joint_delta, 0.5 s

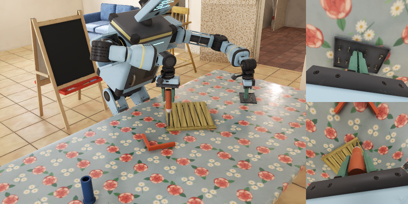R joints 139 44 -115 111 -78 75 122, 473 -208 174, 0 1 -100, -86 -50 0, 34. L joints 99 49 -85 74 -100 78 -120, 582 382 18, 1 1 -100, -56 83 0, 2. Torso joints 395. Base. Camera 1414 -1212 810, -66 62 -43, 70 71 -4

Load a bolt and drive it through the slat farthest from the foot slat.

R496502497501496496499466 L512494523537541538561503
